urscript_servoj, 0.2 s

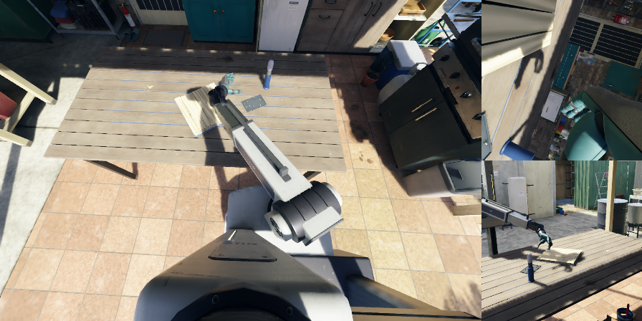R joints -30 73 175 -80 -47 20, 778 228 148, 48 -78 -40, 85 53 0, 79, tips 15 1 122, 21 95 122, 4 95 123, -13 96 120, -28 95 102. Torso joints 690. Base. Camera 10 174 884, 36 1 -93, 3 -100 0
servoj([-0.5316, 1.2811, 0.175, -1.3879, -0.8171, 0.3507])
rq_move(38)
set_thumb([0.015, 0.001, 0.122])
set_index([0.021, 0.095, 0.122])
set_middle([0.004, 0.095, 0.123])
set_ring([-0.013, 0.096, 0.120])
set_little([-0.028, 0.095, 0.102])
set_torso([0.690])
set_base([0.000, 0.000, 0.0000])

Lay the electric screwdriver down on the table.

servoj([-0.4688, 1.2569, 0.190, -1.5595, -0.7840, 0.3907])
rq_move(37)
set_thumb([0.015, 0.000, 0.122])
set_index([0.021, 0.095, 0.121])
